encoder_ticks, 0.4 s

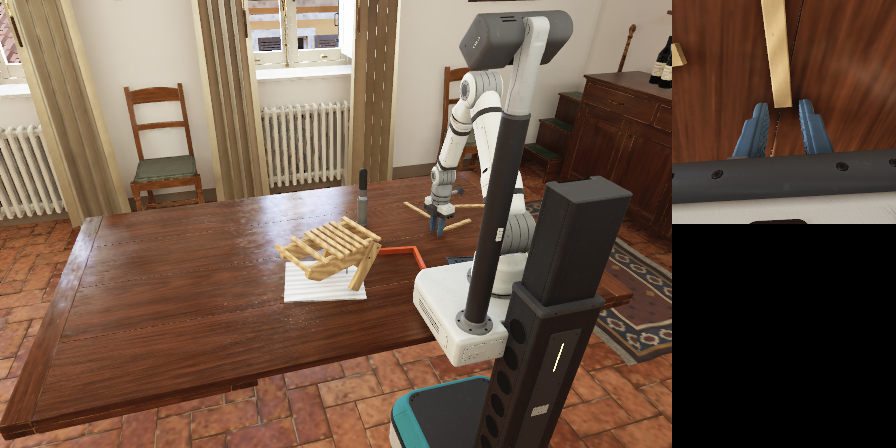R joints 4 35 124 0 21 69, 489 -32 14, 0 0 -100, -96 -29 0, 28. Torso joints 455. Base. Camera -794 689 874, 84 -22 -50, -25 -97 0
2096,2450,3455,2043,2286,2837,28,455,0,0,2048

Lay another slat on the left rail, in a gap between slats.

2112,2433,3450,2044,2309,2820,28,455,0,0,2048
